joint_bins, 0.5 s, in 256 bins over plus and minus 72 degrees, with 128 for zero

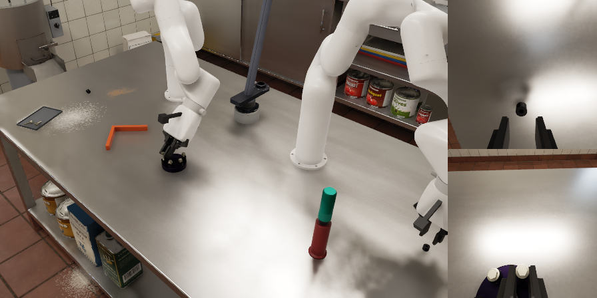R joints 15 19 41 137 -95 48 137, 404 4 59, 71 -4 -70, -5 -100 0, 13. L joints 61 -18 -136 129 -20 39 -71, 179 778 68, 0 0 -100, -18 -98 0, 29. Camera 1080 887 861, -59 -55 -59, -68 73 0

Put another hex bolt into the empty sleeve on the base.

129 131 127 127 125 130 130 0 128 128 128 128 128 128 128 83
